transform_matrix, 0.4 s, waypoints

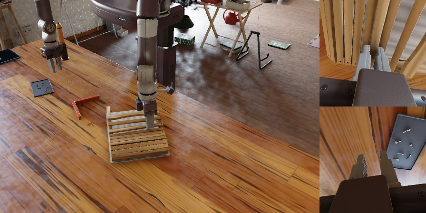R 370 -212 91, 0 0 -100, 100 -1 0, 28. L 369 444 89, -3 2 -100, -59 -81 0, 13. Base. Camera 1026 1089 825, -60 -55 -58, -67 74 0
right matrix: 0.010 1.000 0.004 0.370 1.000 -0.010 -0.002 -0.212 -0.002 0.004 -1.000 0.091; gripper: 0.028
left matrix: 0.805 -0.593 -0.026 0.369 -0.593 -0.805 0.018 0.444 -0.032 0.001 -1.000 0.089; gripper: 0.013
base: 0.000 0.000 0.000

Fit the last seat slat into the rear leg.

left matrix: 0.804 -0.593 -0.039 0.368 -0.592 -0.805 0.030 0.443 -0.049 -0.001 -0.999 0.087; gripper: 0.000
